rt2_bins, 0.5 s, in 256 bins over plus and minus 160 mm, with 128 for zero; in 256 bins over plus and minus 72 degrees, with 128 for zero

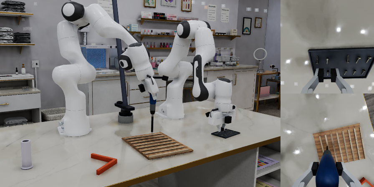R 387 -63 237, 11 33 -94, 94 -34 -1, 35. L 517 325 35, 0 0 -100, -8 100 0, 14. Camera 1574 -923 509, -82 54 -17, 55 84 1

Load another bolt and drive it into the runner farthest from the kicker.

0 129 128 126 128 128 128 254 127 127 125 128 128 125 224
